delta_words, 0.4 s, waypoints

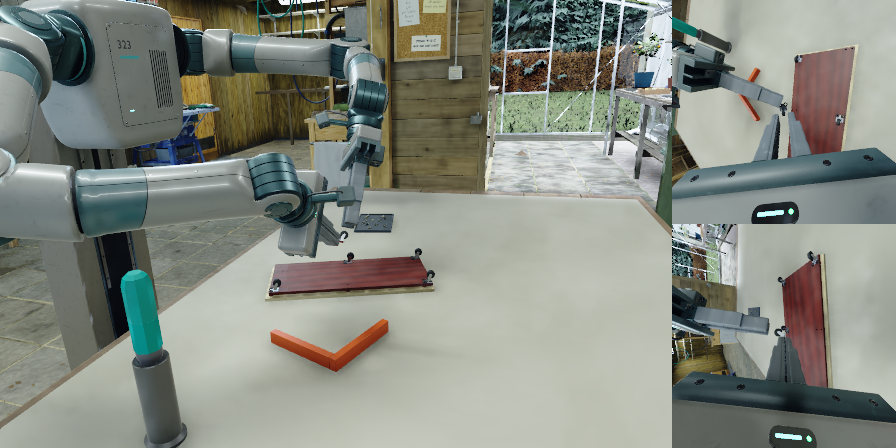R -23 286 815, 27 57 77, -19 82 -54, 0. L 13 265 852, -19 82 -54, -24 50 83, 16. Base. Camera 1156, -2 30 95, 100 5 0

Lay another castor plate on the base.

R right 0 close 1 L left 3 down 17 near 12 tipaway 0 B500500500
